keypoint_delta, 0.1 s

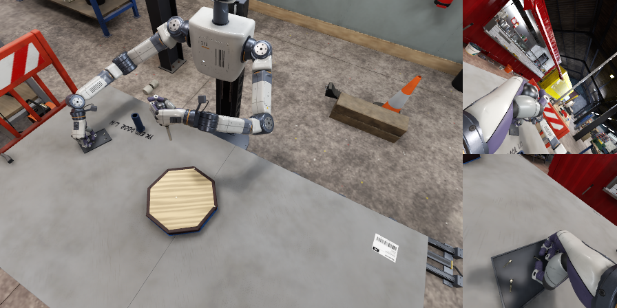R -683 1046 719, 21 98 -4, -18 0 -98, 4, tips 17 33 106, 18 61 108, 6 43 74, -10 40 66, -21 39 60. L -262 631 634, -71 -6 70, 69 15 71, 0, tips 37 -65 102, 20 -35 72, 6 -33 72, -9 -29 68, -21 -28 67. Base. Camera 1048, 4 84 54, 100 -5 0

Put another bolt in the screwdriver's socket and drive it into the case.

R500500500500499505499499496t500500501i500501500m500501500r500501499l500500499 L500499500500501501500501501t497493496i502492483m500489483r498487487l499487478 B500500500
